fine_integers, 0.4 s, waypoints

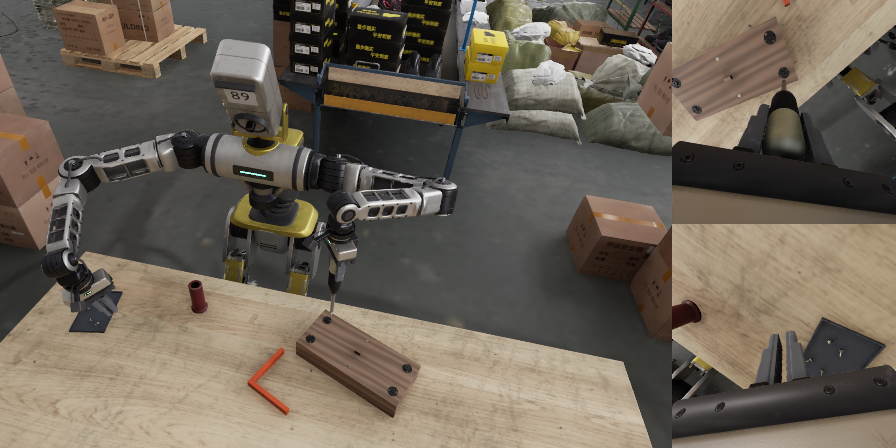R 441 -306 80, -16 26 -95, 68 -67 -29, 7. L 301 284 259, 0 0 -100, -85 -53 0, 36. Base. Camera 1074 384 1077, -75 -11 -65, -20 98 7
44077,-30619,8046,-26247,-10819,700,710,30113,28415,25873,27458,-15196,48,3566,0,0,0

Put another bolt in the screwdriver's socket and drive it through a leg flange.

43491,-38896,5645,-30320,-7605,1095,855,30079,28403,25499,27471,-15191,14,2563,-2,1,-1
